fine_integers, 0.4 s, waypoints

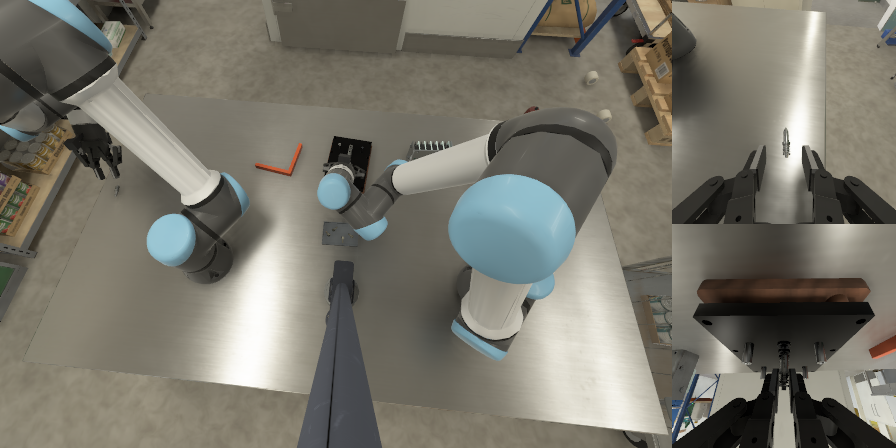R 388 22 86, 72 -7 -70, 10 100 0, 11. L 303 802 64, -69 -14 -71, -19 98 0, 40. Camera -104 6 838, 36 4 -93, 10 -100 0
38754,2222,8565,1185,23371,-435,1087,30328,80181,6426,2246,-23470,983,3997

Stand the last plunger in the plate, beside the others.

38753,2215,6972,1082,23439,-400,0,30338,80170,6481,2244,-23524,993,3997
